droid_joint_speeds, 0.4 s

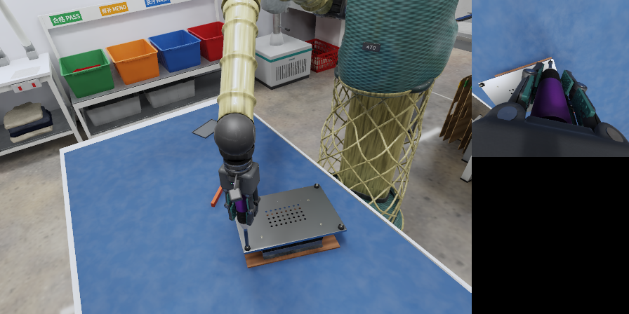R joints 112 3 31 64 -36 -56 -163, 937 -29 251, 1 1 -100, 25 -97 0, 35. Torso joints 761. Base. Camera 1325 318 831, -59 -53 -61, -61 78 -9

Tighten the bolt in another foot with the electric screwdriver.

[-0.01, 0.00, 0.00, 0.00, 0.00, 0.01, 0.00, 0.78, 0.000, 0.000, 0.000, 0.000]
